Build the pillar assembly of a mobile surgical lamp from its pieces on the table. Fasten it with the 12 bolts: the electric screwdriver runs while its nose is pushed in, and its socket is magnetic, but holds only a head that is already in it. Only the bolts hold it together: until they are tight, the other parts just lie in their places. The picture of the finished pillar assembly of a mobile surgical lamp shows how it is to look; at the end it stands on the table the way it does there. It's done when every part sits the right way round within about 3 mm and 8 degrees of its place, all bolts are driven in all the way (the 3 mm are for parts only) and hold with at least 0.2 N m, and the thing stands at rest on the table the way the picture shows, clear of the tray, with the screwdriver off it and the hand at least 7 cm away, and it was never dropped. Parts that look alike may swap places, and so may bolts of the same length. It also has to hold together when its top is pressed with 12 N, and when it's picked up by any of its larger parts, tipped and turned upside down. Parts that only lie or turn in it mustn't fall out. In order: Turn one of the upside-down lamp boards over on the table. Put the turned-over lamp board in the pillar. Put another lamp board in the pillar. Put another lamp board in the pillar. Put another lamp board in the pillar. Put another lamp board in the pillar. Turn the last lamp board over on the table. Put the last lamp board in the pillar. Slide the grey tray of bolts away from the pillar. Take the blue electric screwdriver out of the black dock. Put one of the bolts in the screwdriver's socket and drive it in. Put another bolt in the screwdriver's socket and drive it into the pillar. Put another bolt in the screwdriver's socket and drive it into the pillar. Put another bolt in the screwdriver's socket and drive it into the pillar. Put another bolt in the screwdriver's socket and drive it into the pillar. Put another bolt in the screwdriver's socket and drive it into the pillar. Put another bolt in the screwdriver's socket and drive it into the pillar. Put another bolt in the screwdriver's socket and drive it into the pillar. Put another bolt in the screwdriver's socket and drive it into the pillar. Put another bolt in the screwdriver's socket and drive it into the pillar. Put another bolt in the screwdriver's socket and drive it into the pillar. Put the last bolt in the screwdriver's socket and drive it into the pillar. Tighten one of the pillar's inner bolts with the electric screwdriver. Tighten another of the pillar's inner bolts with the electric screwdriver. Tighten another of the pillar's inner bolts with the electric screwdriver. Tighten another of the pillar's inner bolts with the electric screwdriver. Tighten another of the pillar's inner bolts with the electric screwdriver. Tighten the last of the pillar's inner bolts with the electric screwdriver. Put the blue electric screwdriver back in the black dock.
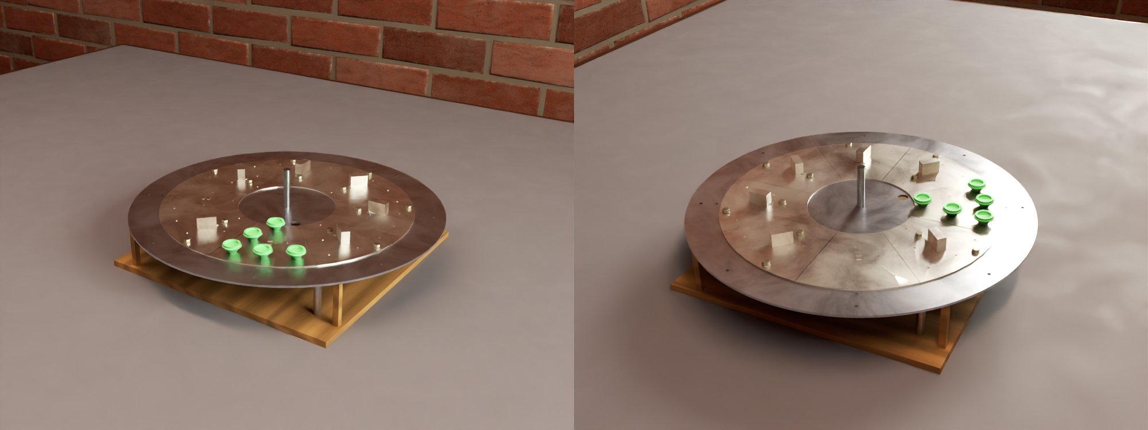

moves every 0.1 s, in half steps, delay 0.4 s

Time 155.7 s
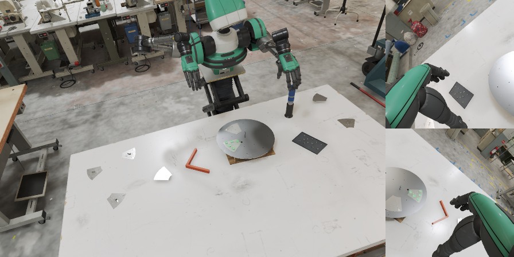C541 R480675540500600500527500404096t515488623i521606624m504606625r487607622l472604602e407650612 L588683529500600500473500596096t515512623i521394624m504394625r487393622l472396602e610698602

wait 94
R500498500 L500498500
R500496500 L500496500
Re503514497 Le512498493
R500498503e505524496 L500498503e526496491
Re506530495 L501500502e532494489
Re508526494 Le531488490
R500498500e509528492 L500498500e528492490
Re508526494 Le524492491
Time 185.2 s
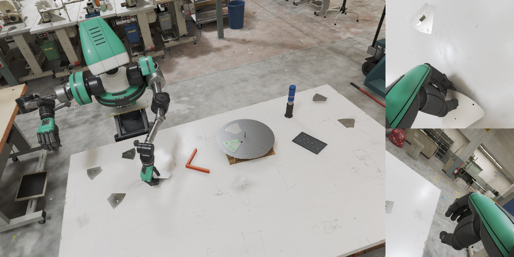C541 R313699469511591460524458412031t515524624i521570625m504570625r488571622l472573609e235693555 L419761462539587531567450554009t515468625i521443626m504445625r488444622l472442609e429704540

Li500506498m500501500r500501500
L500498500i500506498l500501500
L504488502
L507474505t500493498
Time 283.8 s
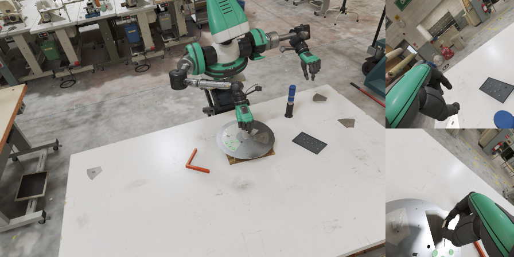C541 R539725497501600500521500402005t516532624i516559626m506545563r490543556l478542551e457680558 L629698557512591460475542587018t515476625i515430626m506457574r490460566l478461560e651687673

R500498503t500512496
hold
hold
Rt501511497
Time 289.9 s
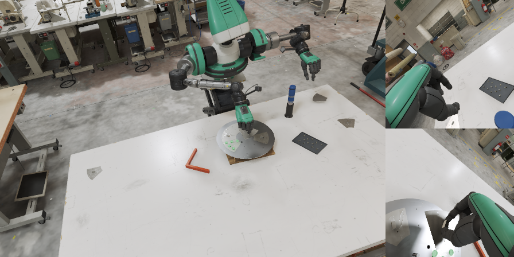C541 R539726496501600500521500402005t515532624i516559626m506545563r490543556l478542551e457680558 L629698556512591460475542587018t515476625i515430626m506457574r490460566l478461560e651687673

R485500497 B500508500
R483498496 B500509500
R481498495 B500510500
R478498495 B500511500
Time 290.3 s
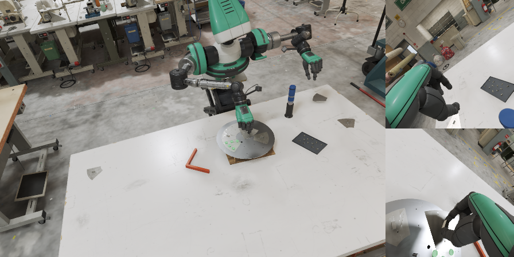C541 R539725496501600500521500402005t515532624i516559626m506545563r490543556l478542551e457680559 L631698557512591460475542587018t515476625i515430626m506457574r490460566l478461560e653687673

R478500495 B500512500
R476498494 B500513500
R475498492 B500514500
R474498493 B500514500
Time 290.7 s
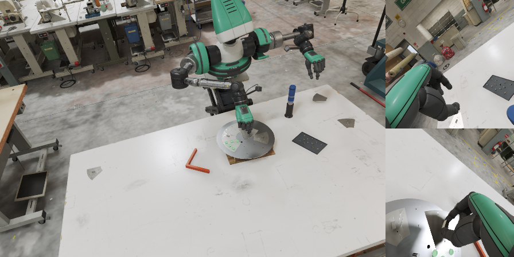C541 R539726496501600500521500402005t515532624i516559626m506545563r490543556l478542551e458680560 L635698558512591460475542587018t515476625i515430626m506457574r490460566l478461560e657687674

R471500493 B500514500
R470498491 B500515500
R468498493 B500516500
R471498493e479508507 B500516500
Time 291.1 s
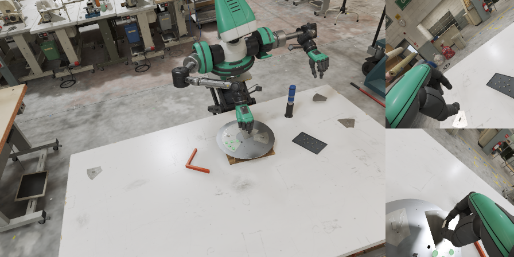C541 R540726496501600500521500402005t515532624i516559626m506545563r490543556l478542551e460680564 L642698560512591460475542587018t515476625i515430626m506457574r490460566l478461560e664687676

R470500491 B500517500
R467500491 B500517500
R467496491 B500517500
R465500492 B500517500
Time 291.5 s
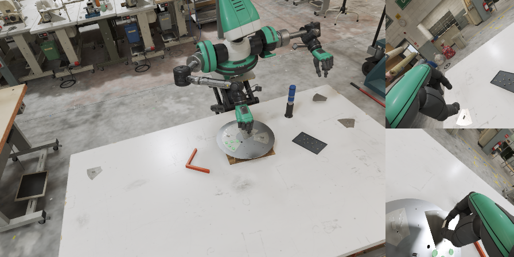C541 R539725496501600500521500402005t515532624i516559626m506545563r490543556l478542551e462680566 L647698561512591460475542587018t515476625i515430626m506457574r490460566l478461560e668687678

R465500492 B500517500
R467500491 B500517500
R467500491 B500518500
R467498491 B500518500
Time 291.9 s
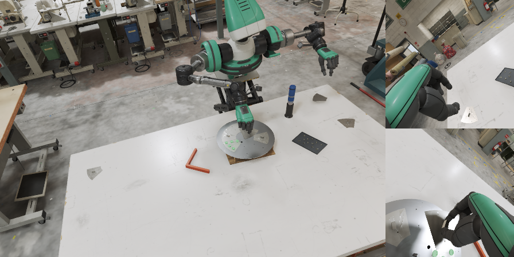C541 R539725496501600500521500402005t515532624i516559626m506545563r490543556l478542551e464682570 L654698563512591460475542587018t515476625i515430626m506457574r490460566l478461560e675688679

R467498491 B500517500
R467500491 B500517500
R467500491 B500516500
R470498491 B500516500
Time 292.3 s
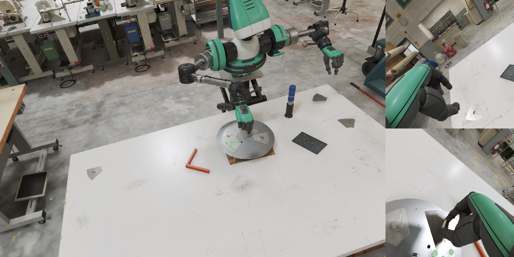C541 R539726496501600500521500402005t515532624i516559626m506545563r490543556l478542551e468682574 L661698565512591460475542587018t515476625i515430626m506457574r490460566l478461560e683688681

R470498491 B500516500
R471498493 B500515499
R474498493 B500514500
R471500493 B500514500
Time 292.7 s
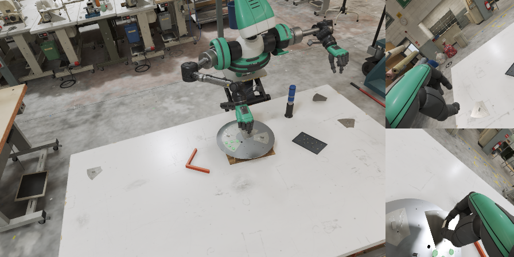C541 R539726496501600500521500402005t515532624i516559626m506545563r490543556l478542551e472682579 L669698567512591460475542587018t515476625i515430626m506457574r490460566l478461560e691688684

R474500493 B500513500
R476498494 B500513500
R478498495 B500512500
R479500497e494510505 B500511500
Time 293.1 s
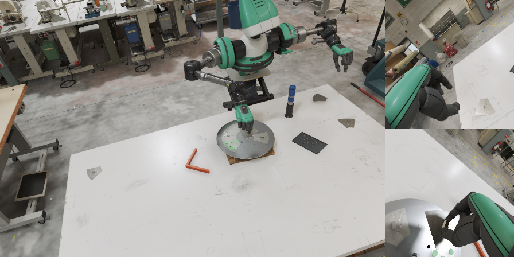C541 R539726496501600500521500402005t515532624i516559626m506545563r490543556l478542551e476682582 L675698569512591460475542587018t515476625i515430626m506457574r490460566l478461560e697688685

R481500495 B500510500
R481500495t500512497 B500509500
R485502497 B500508500
R488500495 B500507500
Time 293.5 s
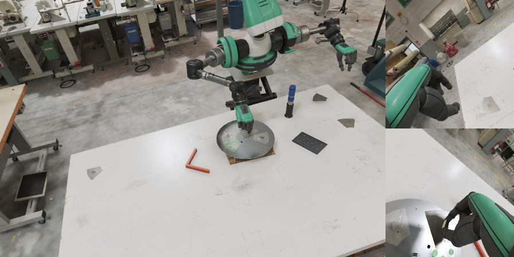C541 R540725496501600500521500402005t515532624i516559626m506545563r490543556l478542551e478683585 L680698570511591460475542587018t515476625i515430626m506457574r490460566l478461560e701688686

R489498496 B500506500
R490498498t502512496 B500505500
R492498499 B500504500
R494500499i502489496
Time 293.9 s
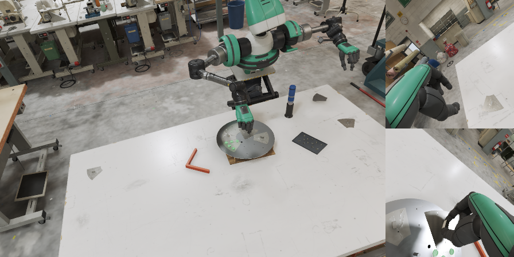C541 R540726496501600500521500402005t514532624i516559626m506545563r490543556l478542551e481684586 L683698571512591460475542587018t515476625i515430626m506457574r490460566l478461560e705687688

B500501500
R497500500
hold
hold
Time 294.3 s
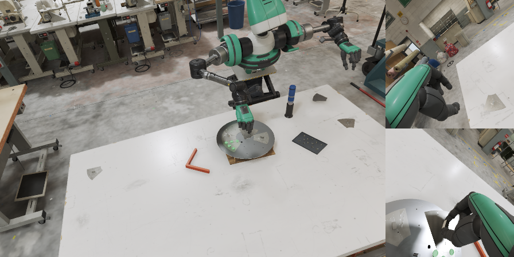C541 R540725496501600500521500402005t515532624i516559626m506545563r490543556l478542551e483684587 L685698572512591460475542587018t515476625i515430626m506457574r490460566l478461560e707687688

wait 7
Rt502511497
hold
hold
hold
hold
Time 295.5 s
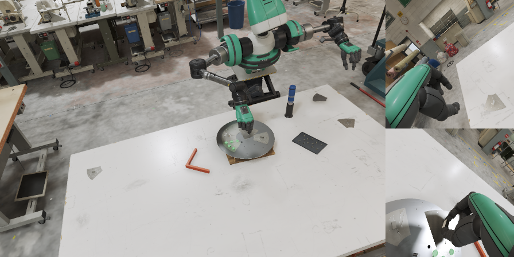C541 R539726496501600500521500402005t515532624i516560626m506545563r490543556l478542551e483684588 L685698572512591460475542587018t515476625i515430626m506457574r490460566l478461560e707687688

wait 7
R502500499
R513510497
R529524491e520490486
R544540484500502500500e533484478
R550552479e542484473
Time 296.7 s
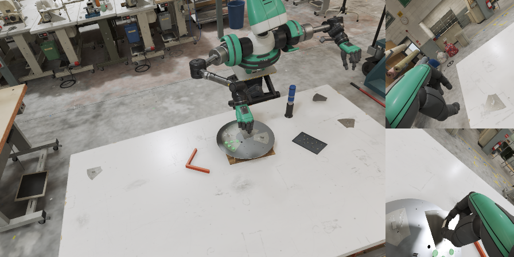C541 R539726496501600500521500402005t515532624i516560626m506545563r490543556l478542551e483684588 L685698572512591460475542587018t515476625i515430626m506457574r490460566l478461560e707687688

R544564484500502500500e541490474
R534562488e533492480
R518554493e524492488
R506540498
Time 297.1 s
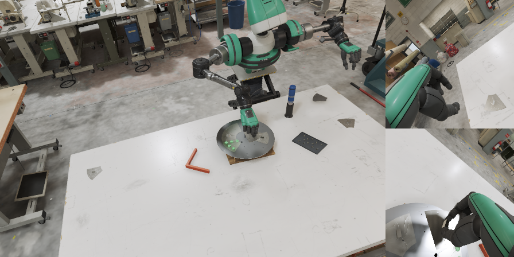C541 R547732494501600501520501402005t515532624i516560626m506545563r490543556l478542551e487682585 L685698572512591460475542587018t515476625i515430626m506457574r490460566l478461560e707686688

R500520500e506494498
hold
hold
hold
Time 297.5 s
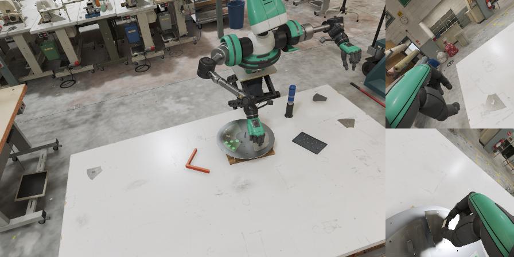C541 R553745491501600501519500402005t515532624i516560626m506545563r490543556l478542551e495680580 L685698571512591460475542587018t515476625i515430626m506457574r490460566l478461560e707686688

hold
hold
hold
hold
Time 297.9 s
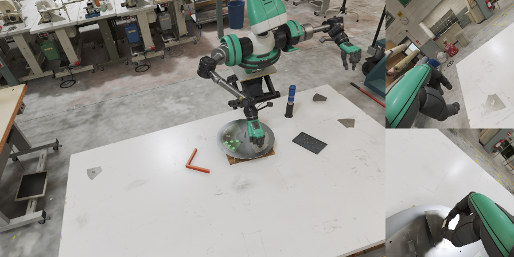C541 R553747491501600501519500402005t515532624i516560626m506545563r490543556l478542551e495680580 L685698572512591460475542587018t515476625i515430626m506457574r490460566l478461560e707687688

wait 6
R498504501
R498512501500502497500t501511497
R498516501502502496500e502496499
R498514501500502497500i502488496 Le500502500
R498508501
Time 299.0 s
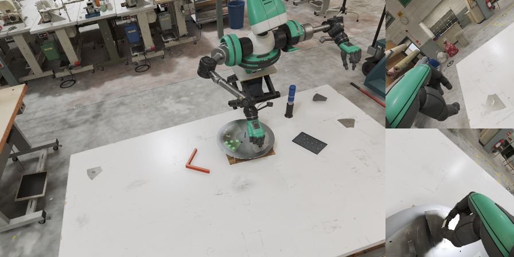C541 R552747491501600500519500402005t515532624i516560626m506545563r490543556l478542551e495680580 L685698572512591460475542587018t515476625i515430626m506457574r490460566l478461560e707687688

Ri502489496
hold
hold
hold
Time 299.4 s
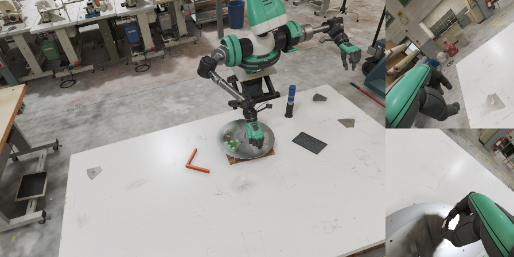C541 R552750491502600501518501402003t515533624i516558625m506545563r490543556l478542551e495679580 L685698572512591460475541587018t515476625i515430626m506457574r490460566l478461560e708688688

Ri501491497
R500500500
R500502500
Re506492498
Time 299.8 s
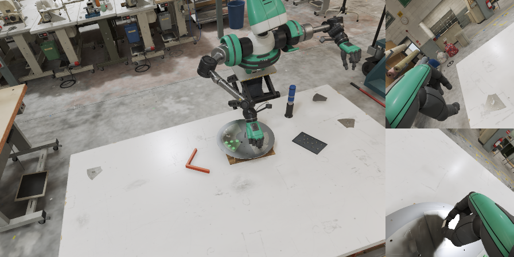C541 R552750492503600501518500402002t515534624i517556625m506545563r490543556l478542551e495679580 L685698572512591460475542587018t515476625i515430626m506457574r490460566l478461560e707687688

hold
hold
R500502500
hold
hold
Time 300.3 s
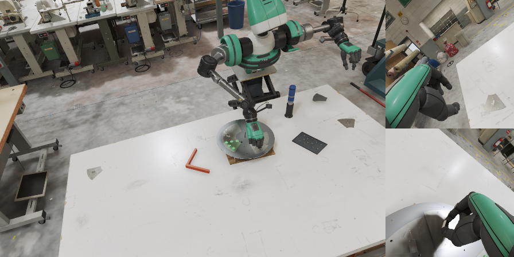C541 R552750491503600501518500402002t515534624i516556625m506545563r490543556l478542551e496678580 L685698572512591460475542587018t515476625i515430626m506457574r490460566l478461560e707687688

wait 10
R500502500502502499500
R498502501502504499500
R498502501500504500500
R497500503500504500500
R495500504
R495500504
hold
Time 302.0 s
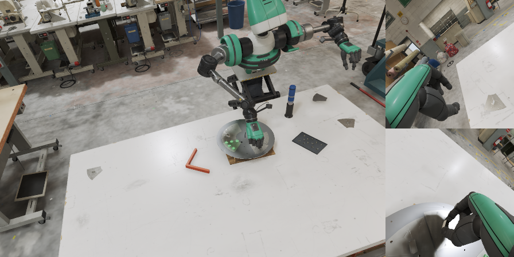C541 R552750492503600501516501401002t515534624i516556625m506545563r490543556l478542551e496678580 L685698572512591460475542587018t515476625i515430626m506457574r490460566l478461560e707687688

R497502503
Rt502510497
hold
hold
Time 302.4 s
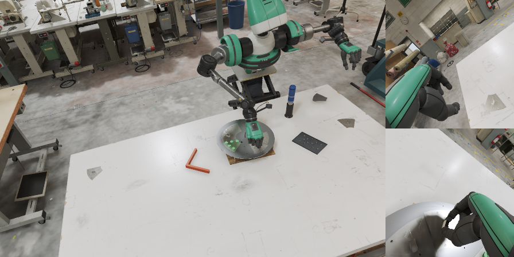C541 R551750492503600501515500401001t515534624i516556625m506545563r490543556l478542551e495677580 L685698572512591460475542587018t515476625i515430626m506457574r490460566l478461560e707687688

hold
Re512478498
R500500500
hold
hold
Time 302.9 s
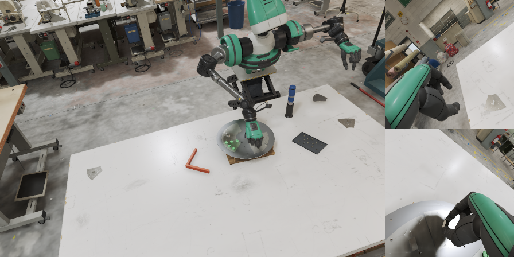C541 R551750492503600501515500401001t515534623i516556625m506545563r490543556l478542551e495677580 L685698572512591460475542587018t515476625i515430626m506457574r490460566l478461560e707687688

hold
hold
hold
hold
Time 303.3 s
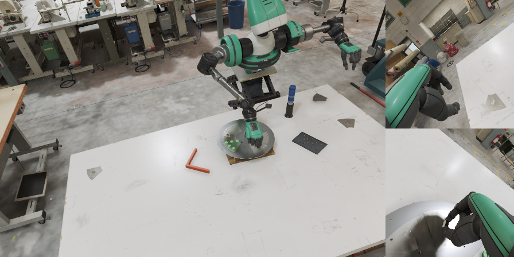C541 R551750492503600501515500401001t515534624i516556625m506545563r490543556l478542551e496674580 L685698572512591460475542587018t515476625i515430626m506457574r490460566l478461560e707688688

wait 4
R501500502500502500500
hold
R500502503
R497502503
R495500504500502500500
R497500505
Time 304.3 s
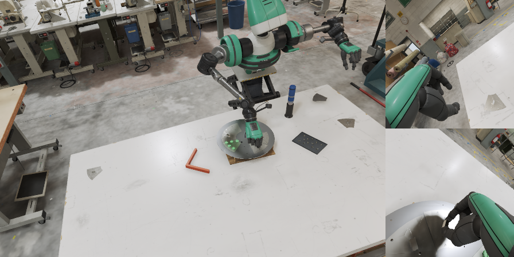C541 R551750492504600501514500401001t515534623i516556625m506545563r490543556l478542551e496674580 L685698572512591460475542587018t515476625i515430626m506457574r490460566l478461560e707687688

hold
R498502501
hold
hold
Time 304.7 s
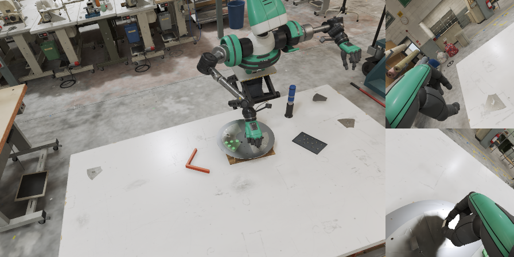C541 R551750493503600501513500401001t516534623i516556625m506545563r490543556l478542551e496674581 L685698572512591460475542587018t515476625i515430626m506457574r490460566l478461560e707687688

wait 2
Re510486500
hold
Rt501510497
R498508501501500502500
Rt500509498i501490497
